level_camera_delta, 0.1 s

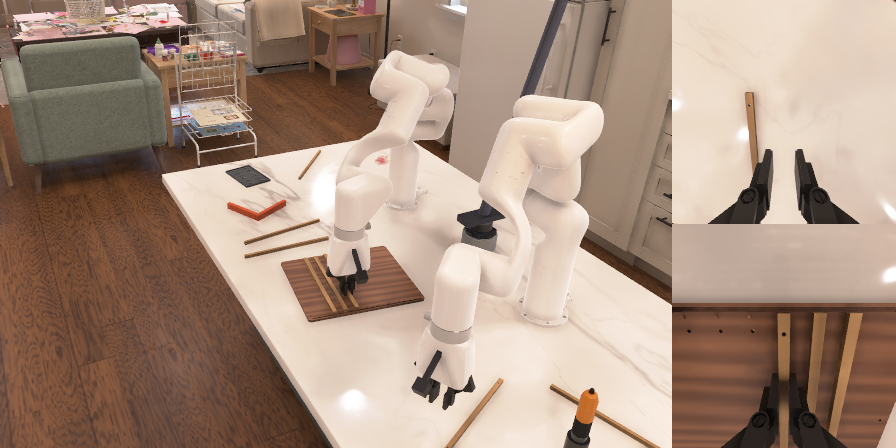R 51 946 1373, 0 100 0, -95 0 -32, 9. L 226 896 940, 0 100 0, -80 0 60, 22. Camera 1740, 1 49 87, 100 -2 0

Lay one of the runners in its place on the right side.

R500503500500500500491 L500500500
